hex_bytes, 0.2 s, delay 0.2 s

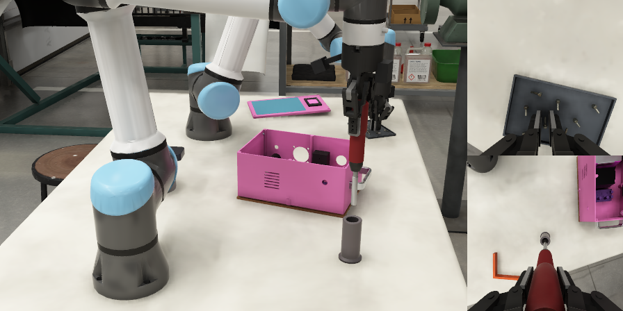R 229 387 1108, 0 100 0, 49 0 87, 37. L 441 661 1863, -1 100 -1, -49 0 87, 10. Camera 690, -1 38 93, 100 2 0

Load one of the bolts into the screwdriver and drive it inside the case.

800801800800800800AE1800801800800800800FF7
